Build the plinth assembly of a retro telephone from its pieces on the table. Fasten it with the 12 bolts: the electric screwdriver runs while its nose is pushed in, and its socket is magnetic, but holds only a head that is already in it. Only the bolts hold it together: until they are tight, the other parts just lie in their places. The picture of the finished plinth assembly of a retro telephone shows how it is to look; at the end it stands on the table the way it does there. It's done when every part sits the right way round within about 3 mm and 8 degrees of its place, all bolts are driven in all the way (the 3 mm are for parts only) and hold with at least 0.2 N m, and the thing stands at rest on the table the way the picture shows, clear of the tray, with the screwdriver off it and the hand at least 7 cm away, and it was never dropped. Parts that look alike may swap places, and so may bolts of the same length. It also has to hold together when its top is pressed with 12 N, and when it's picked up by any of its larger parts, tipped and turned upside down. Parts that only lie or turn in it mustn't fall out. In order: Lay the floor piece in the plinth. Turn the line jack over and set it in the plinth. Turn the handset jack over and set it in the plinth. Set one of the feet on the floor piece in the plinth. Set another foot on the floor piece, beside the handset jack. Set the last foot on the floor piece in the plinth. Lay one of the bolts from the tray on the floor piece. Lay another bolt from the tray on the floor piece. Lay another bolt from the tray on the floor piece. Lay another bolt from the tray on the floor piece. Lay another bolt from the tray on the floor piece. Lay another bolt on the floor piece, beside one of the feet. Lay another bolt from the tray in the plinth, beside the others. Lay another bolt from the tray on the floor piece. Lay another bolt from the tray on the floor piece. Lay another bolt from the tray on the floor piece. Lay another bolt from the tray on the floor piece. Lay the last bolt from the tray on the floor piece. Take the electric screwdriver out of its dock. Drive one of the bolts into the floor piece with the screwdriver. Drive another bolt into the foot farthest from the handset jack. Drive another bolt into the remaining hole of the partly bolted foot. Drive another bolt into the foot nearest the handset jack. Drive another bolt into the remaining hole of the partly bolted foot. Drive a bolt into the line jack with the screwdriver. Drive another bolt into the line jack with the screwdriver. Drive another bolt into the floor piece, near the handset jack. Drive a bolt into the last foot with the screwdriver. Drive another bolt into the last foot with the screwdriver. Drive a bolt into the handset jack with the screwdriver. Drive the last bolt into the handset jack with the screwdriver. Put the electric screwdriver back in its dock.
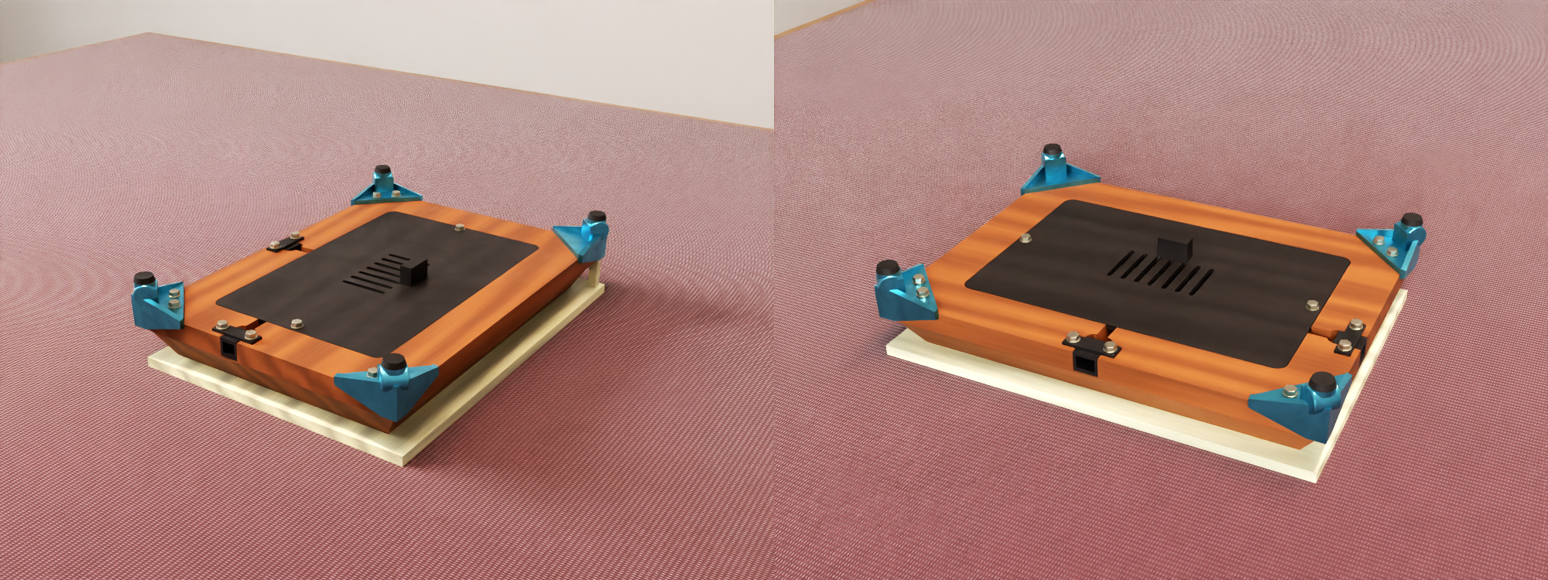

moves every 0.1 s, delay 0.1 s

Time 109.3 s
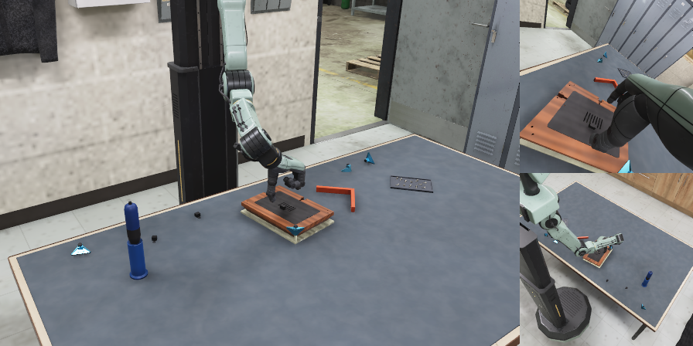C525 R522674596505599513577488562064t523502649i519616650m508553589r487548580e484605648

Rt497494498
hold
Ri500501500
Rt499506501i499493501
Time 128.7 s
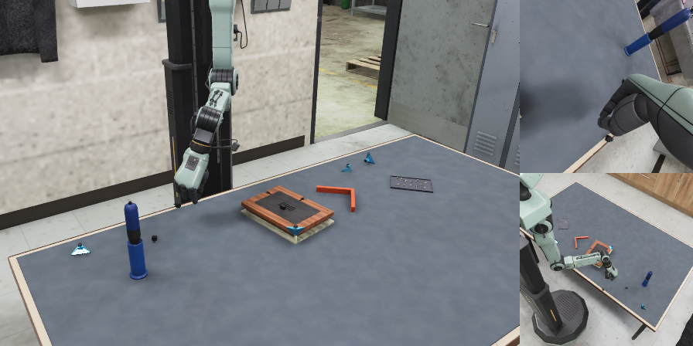C525 R452682597493594535458529414000t521545648i523561649m508553578r487551569e469614691

Ri501495499
Ri500495499
Rt499505498
Rt499507498
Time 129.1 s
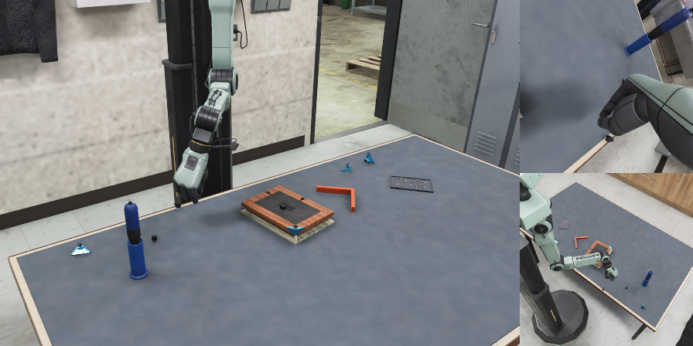C525 R453683597493594535458529414000t521545648i523560650m508553578r487551569e469614691

Rt499508498
hold
R500500500
hold
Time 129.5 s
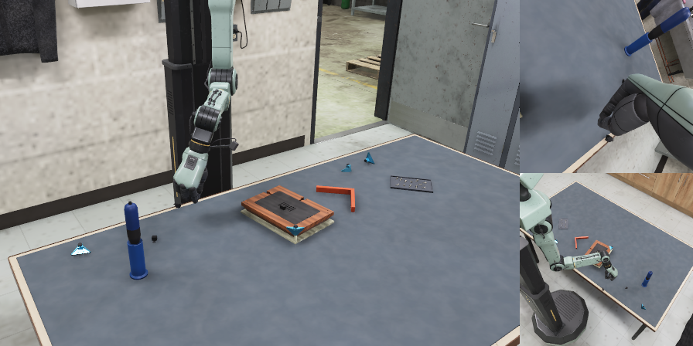C525 R452682597493594535458529414000t521545649i523559649m508553578r487551569e469614691

hold
hold
hold
hold
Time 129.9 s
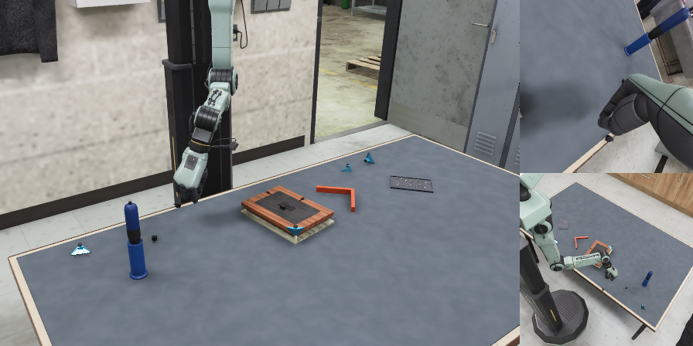C525 R452682598493594535458529414000t521545649i523559649m508553578r487551569e469614691

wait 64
Rt499501500i499506502m500500501
Rt499484503i498524504m500500503r500500502
Rt499465504i496549503m500500507r500499505
Rt500454500i498552499m500499509r500499507
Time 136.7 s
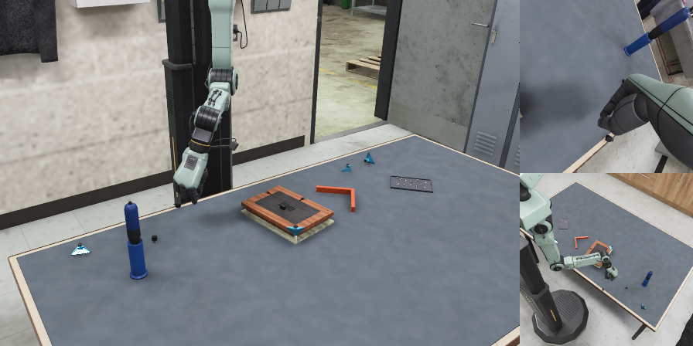C525 R452682598493594535458529414000t520541650i522566651m508553579r487551570e469614691

Rt501465497m500500507r500499507
Rt500475495i500520496m500500504r500499506
Ri500513497
hold
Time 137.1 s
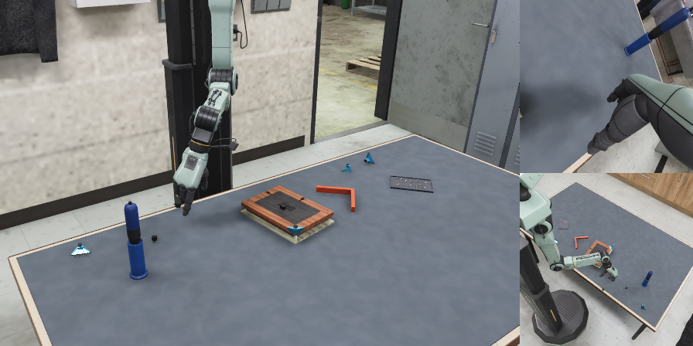C525 R452682598493594535458529414072t520493649i520616651m508553589r487549579e469614691

hold
Rt500502500i500494501
R499497501499496499500t500505501i500490501
R498495503498492498500t500508501i500488501
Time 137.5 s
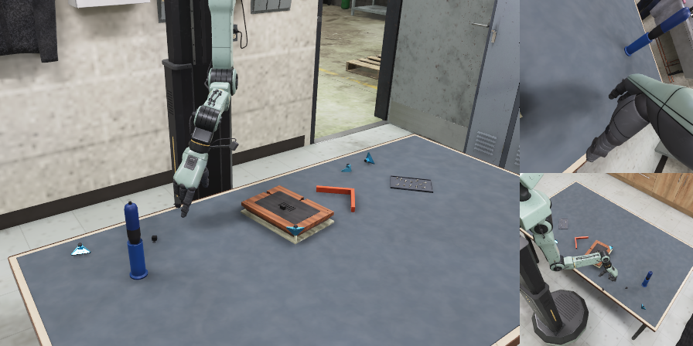C525 R452682598493594535458529414081t519488648i520623649m508552589r487549580e469614691

R496495505497488497500t500509501i500490501
R495497505496485497500t500510500i500490500
R495498505495483497500t500510500i500490498
R495498505496483496500t500511500i500490492
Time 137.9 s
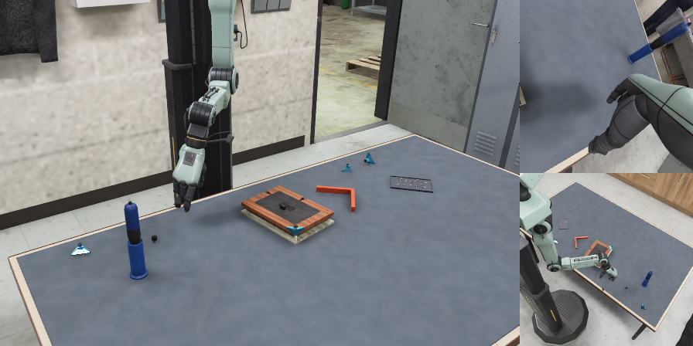C525 R451681599491595529475526407062t520499649i520607650m508552589r487549580e469614696

R495499506496484496500t500509498i501491487
R495500506496484497500t500510492i502491484
R494501505496484497500t501511485i502491489
R494501506496483496500t502510483i501491495
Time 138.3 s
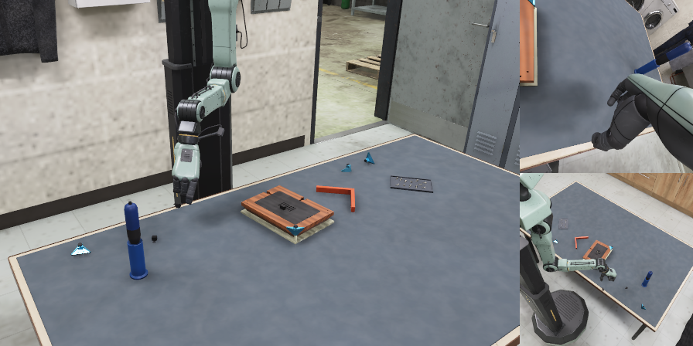C525 R449680601490597520501521402040t520513646i521592636m508552589r487549580e470614702

R494501506496483496500t501509488i500497499
R494501505496484496500t501504495i501497500
R494501505497484496500t500502499i500498500
R494501505496483497500
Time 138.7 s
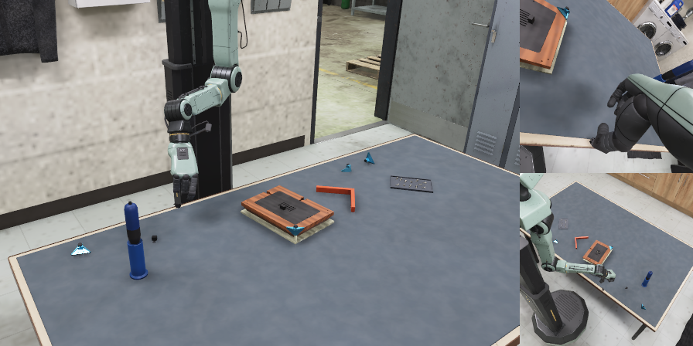C525 R446681604491599512527514405025t522525629i522585631m508552589r487549580e471614702

R494501505496483497500t500502500
R494502506496484496500t500504500
R494502505496484496500t500503499i500498499m500500499r500500499
R494503505497484496500t501503499i501496499m500500496r500500496
